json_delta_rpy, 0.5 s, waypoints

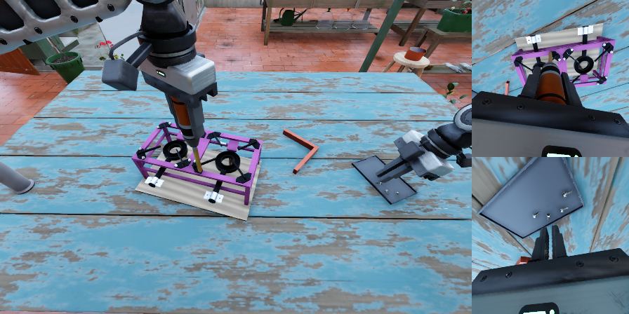R 413 -404 41, 1 37 -93, -100 2 0, 7. L 383 84 246, 0 0 -100, 61 79 0, 34. Base. Head 0 50. Camera 117 0 474, 64 0 -76, 0 -100 0

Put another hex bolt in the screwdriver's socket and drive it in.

{"right": {"position": {"x": 0.1, "y": 0.0, "z": -0.1}, "grip": 0.08}, "left": {"position": {"x": 0.0, "y": 0.0, "z": -6.0}, "rotation": {"roll": 0.0, "pitch": 0.1, "yaw": 0.0}, "grip": 0.22}, "base": {"forward": -0.1, "left": 0.0, "turn_left": 0.0}}
